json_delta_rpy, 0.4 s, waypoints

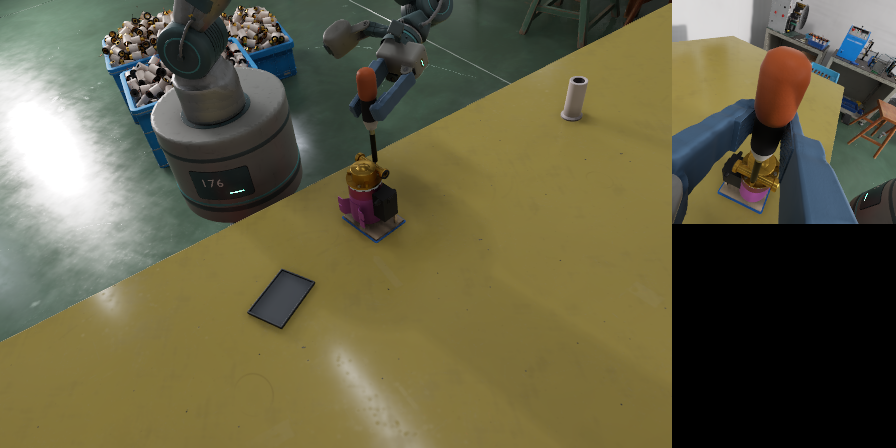R 329 363 253, 75 -57 -34, -61 -79 -1, 28. Base. Camera 1142 394 781, -70 -10 -71, -1 99 -13

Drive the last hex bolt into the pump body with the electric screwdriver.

{"arm": {"position": {"x": 0.2, "y": 0.7, "z": 0.6}, "rotation": {"roll": 0.2, "pitch": 0.0, "yaw": 0.1}, "grip": 0.00}, "base": {"forward": 0.1, "left": -0.1, "turn_left": 0.0}}
